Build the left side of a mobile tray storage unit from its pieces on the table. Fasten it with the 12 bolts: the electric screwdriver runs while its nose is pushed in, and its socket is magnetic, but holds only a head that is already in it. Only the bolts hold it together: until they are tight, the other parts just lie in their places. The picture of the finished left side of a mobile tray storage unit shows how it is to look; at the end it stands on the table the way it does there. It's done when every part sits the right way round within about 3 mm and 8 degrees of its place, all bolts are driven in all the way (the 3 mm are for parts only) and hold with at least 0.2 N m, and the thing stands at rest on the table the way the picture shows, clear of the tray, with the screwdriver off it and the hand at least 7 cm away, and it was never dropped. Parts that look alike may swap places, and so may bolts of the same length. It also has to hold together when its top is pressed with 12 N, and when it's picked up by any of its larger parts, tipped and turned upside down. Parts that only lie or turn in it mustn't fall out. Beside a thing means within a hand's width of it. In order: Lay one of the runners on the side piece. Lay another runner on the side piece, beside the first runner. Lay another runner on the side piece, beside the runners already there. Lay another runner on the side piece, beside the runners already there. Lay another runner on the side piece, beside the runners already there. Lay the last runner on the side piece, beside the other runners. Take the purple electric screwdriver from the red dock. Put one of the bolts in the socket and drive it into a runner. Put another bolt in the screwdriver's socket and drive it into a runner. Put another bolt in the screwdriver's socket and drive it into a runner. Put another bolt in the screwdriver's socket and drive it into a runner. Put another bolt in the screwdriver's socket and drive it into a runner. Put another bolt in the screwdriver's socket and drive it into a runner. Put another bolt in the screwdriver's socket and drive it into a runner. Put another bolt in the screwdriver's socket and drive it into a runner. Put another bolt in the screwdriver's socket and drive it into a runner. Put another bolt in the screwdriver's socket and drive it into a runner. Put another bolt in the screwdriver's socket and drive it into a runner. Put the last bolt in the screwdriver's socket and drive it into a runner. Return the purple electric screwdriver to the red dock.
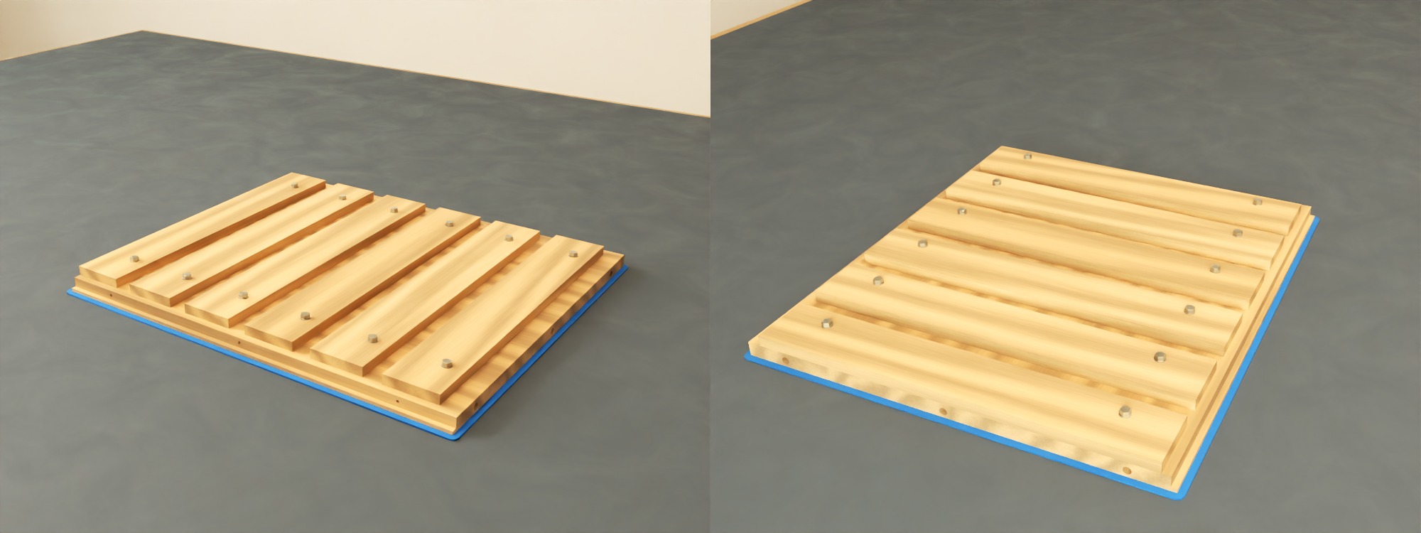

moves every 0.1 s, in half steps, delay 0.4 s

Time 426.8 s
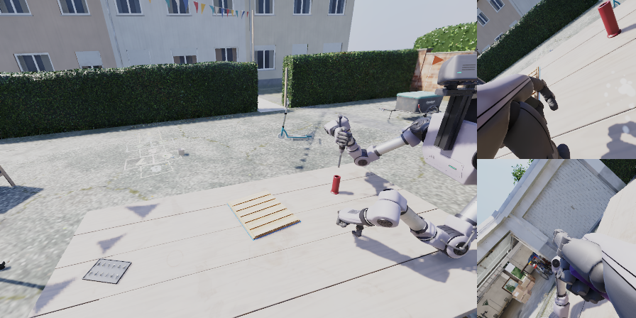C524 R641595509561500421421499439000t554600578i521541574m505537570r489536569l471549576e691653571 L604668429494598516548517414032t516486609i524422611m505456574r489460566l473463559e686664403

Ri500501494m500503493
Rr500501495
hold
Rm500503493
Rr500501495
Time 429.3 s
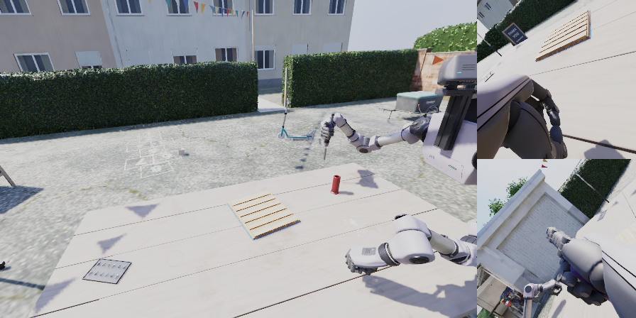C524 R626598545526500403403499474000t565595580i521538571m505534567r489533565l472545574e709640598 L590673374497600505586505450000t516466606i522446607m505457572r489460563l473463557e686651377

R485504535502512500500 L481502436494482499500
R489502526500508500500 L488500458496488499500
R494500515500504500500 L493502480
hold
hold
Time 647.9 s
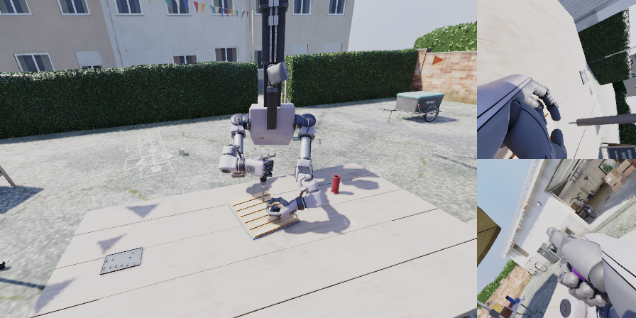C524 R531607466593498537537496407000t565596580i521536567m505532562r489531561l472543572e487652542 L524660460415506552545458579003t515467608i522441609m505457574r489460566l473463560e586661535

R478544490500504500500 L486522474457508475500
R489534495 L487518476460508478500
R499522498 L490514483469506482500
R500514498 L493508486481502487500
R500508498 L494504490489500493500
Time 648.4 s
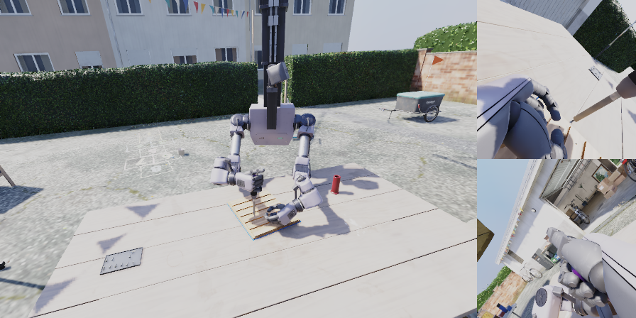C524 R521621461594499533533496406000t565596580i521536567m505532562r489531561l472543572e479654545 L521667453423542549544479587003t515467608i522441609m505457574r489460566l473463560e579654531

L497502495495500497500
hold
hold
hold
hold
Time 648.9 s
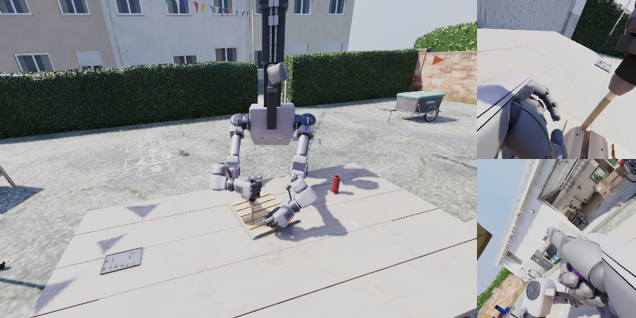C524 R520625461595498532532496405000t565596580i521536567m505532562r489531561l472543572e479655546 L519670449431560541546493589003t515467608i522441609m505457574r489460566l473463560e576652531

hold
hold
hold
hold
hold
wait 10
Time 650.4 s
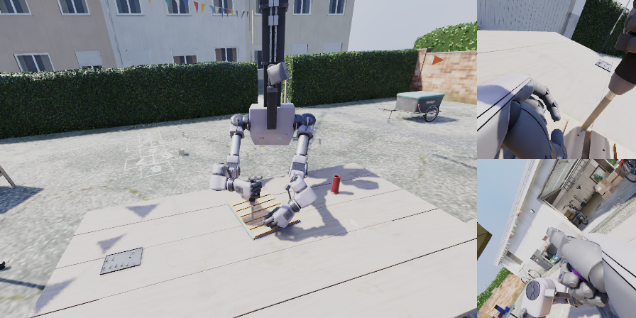C524 R520625461595498532532496405000t565596580i521536567m505532562r489531561l472543572e479655546 L519670449431560541546492589003t515467608i522441609m505457574r489460566l473463560e576652531

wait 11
R500500500
R498506501
R496510501
R496508499
R498504500
R500502500
R500504500
R500504498
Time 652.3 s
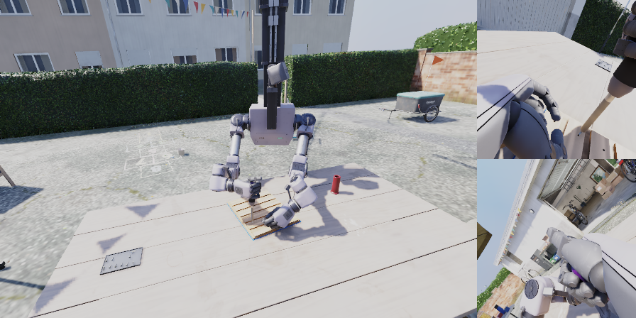C524 R520627461595498532532496405000t565596580i521536567m505532562r489531561l472543572e479656546 L519670449431560541546492589003t515467608i522441609m505457574r489460566l473463560e576652531

R500504498
R500502500
R500502500
hold
hold
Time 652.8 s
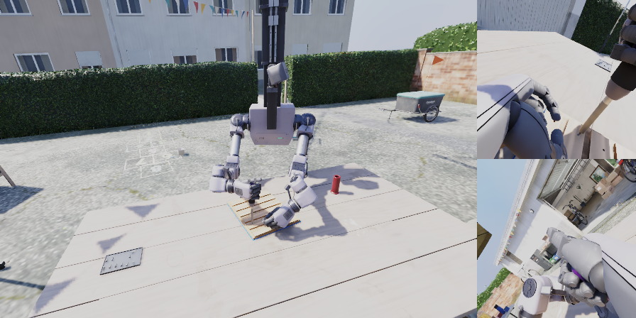C524 R520628461595498532532496405000t565596580i521536567m505532562r489531561l472543572e479656546 L519670449431560541546493589003t515467608i522441609m505457574r489460566l473463560e576652531

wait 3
R500502500
R500506500
R500510500
R500510500
R500510500
R500512500
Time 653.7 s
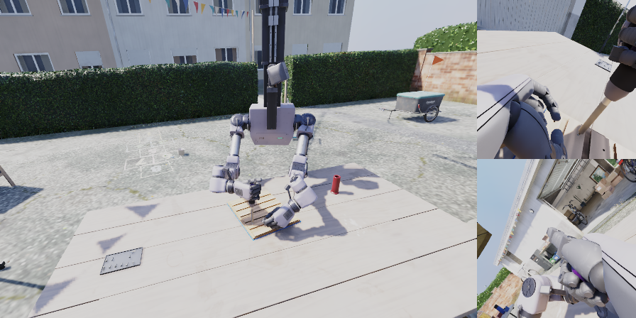C524 R520629461595498532532496405000t565596580i521536567m505532562r489531561l472543572e479656546 L519670449431560541546493589003t515467608i522441609m505457574r489460566l473463560e576652531

R500512500
hold
R498508500
hold
R498508500
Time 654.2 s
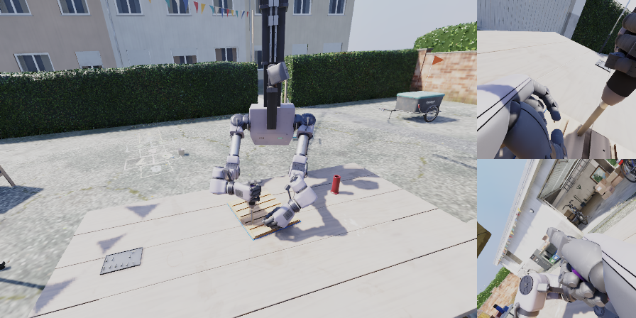C524 R520631461595499532532496405000t565596580i521536567m505532562r489531561l472543572e479656547 L519670449431560541546493589003t515467608i522441609m505457574r489460566l473463560e576652531

hold
R498510501
hold
L500500502
hold
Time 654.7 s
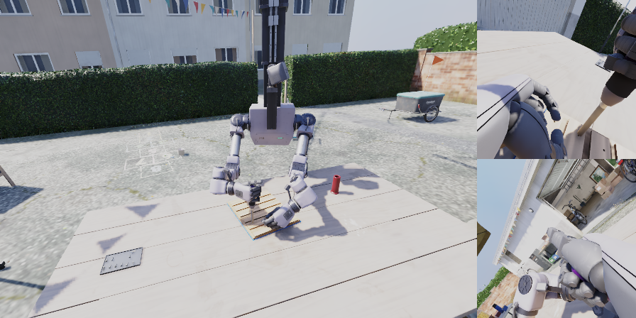C524 R520631461595499532532496405000t565596580i521536567m505532562r489531561l472543572e479656547 L519670449431560541546493589003t515467608i522441609m505457574r489460566l473463560e576652531

R498508500
hold
hold
hold
R498510500
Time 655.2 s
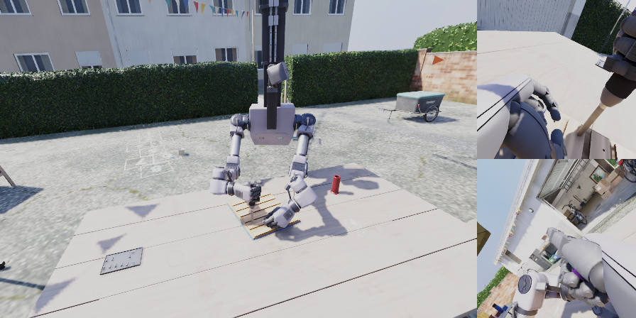C524 R520631461595499532532496405000t565596580i521536567m505532562r489531561l472543572e479657547 L519670449431560541546493589003t515467608i522441609m505457574r489460566l473463560e576652531

hold
hold
hold
hold
hold
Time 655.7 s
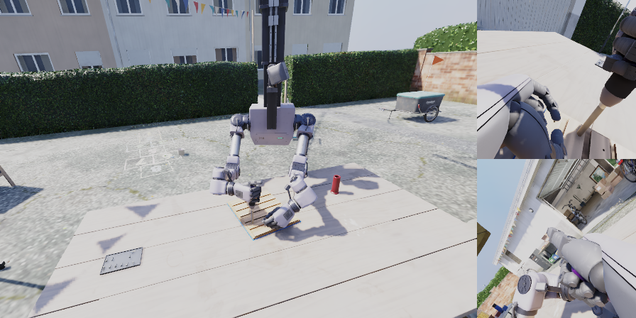C524 R520632461595499532532496405000t565596580i521536567m505532562r489531561l472543572e479656547 L519670449431560541546493589003t515467608i522441609m505457574r489460566l473463560e576652531

hold
R498510501
hold
hold
hold
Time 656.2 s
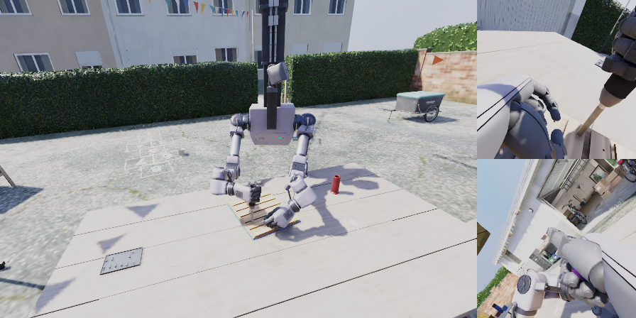C524 R520632461595499532532496405000t565596580i521536567m505532562r489531561l472543572e479656547 L519670449431560541546493589003t515467608i522441609m505457574r489460566l473463560e576652531

hold
hold
hold
hold
R498510500
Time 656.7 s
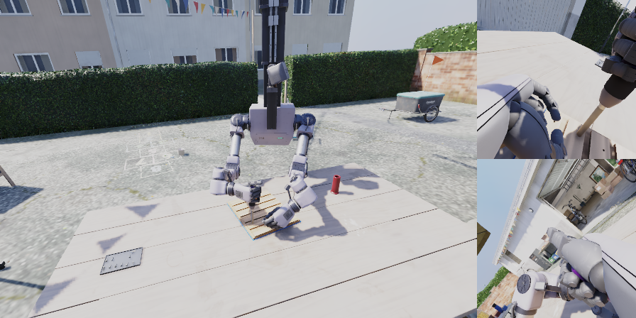C524 R520632461595499532532496405000t565596580i521536567m505532562r489531561l472543572e479657547 L519670449431560541546493589003t515467608i522441609m505457574r489460566l473463560e576652531

hold
hold
hold
hold
hold
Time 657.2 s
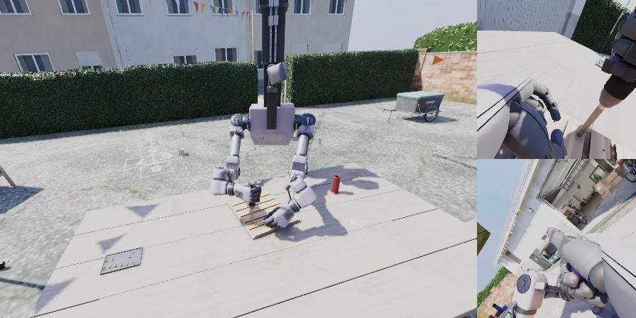C524 R520632461595499532532496405000t565596580i521536567m505532562r489531561l472543572e479657547 L519670449431560541546493589003t515467608i522441609m505457574r489460566l473463560e576652531

hold
R498510501
hold
hold
hold
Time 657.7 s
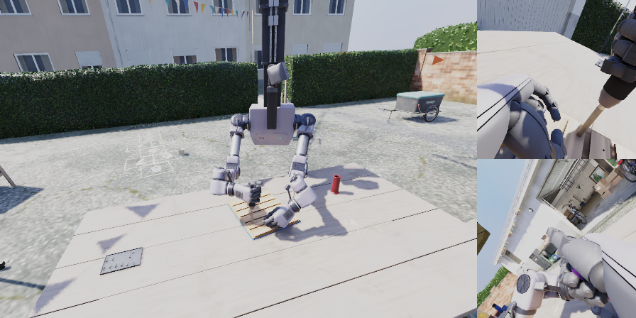C524 R520632461595499532532496405000t565596580i521536567m505532562r489531561l472543572e479657547 L519670449431560541546493589003t515467608i522441609m505457574r489460566l473463560e576652531

hold
hold
hold
hold
R498510500
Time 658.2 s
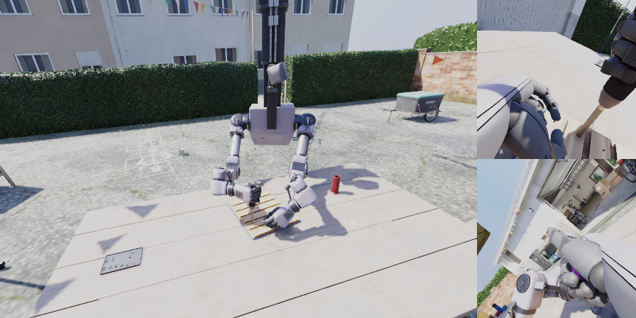C524 R520632461595499532532496405000t565596580i521536567m505532562r489531561l472543572e479657547 L519670449431560541546493589003t515467608i522441609m505457574r489460566l473463560e576652531

hold
hold
hold
hold
hold
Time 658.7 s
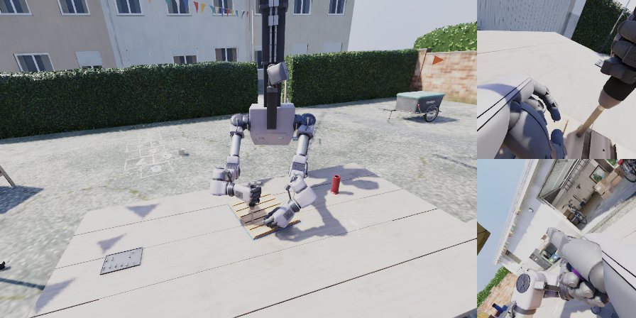C524 R520632461595499532532496405000t565596580i521536567m505532562r489531561l472543572e479657547 L519670449431560541546493589003t515467608i522441609m505457574r489460566l473463560e576652531

hold
hold
R498510501i500502495m500504495r500502496l500500498
hold
hold
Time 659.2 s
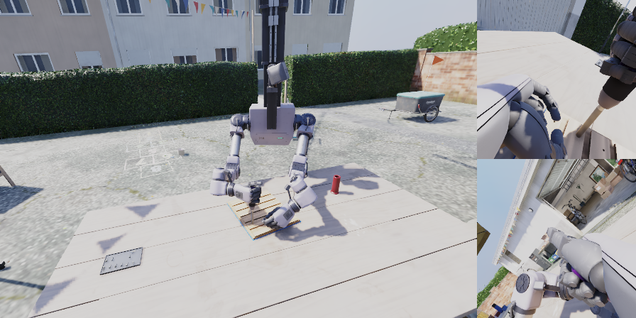C524 R520633461595499532532496405000t565596580i521535567m505532561r489531561l472543572e479657547 L519670449431560541546493589003t515467608i522441609m505457574r489460566l473463560e576652531

hold
hold
hold
hold
hold
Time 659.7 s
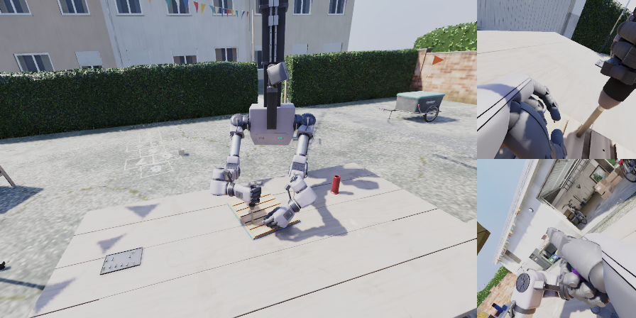C524 R520633461595500532532496405000t565596580i521535566m505532561r489531560l472542572e479657547 L519670449431560541546493589003t515467608i522441609m505457574r489460566l473463560e576652531

R498506500
R498502500
R498498501
R498494501
R498490501
R498486500
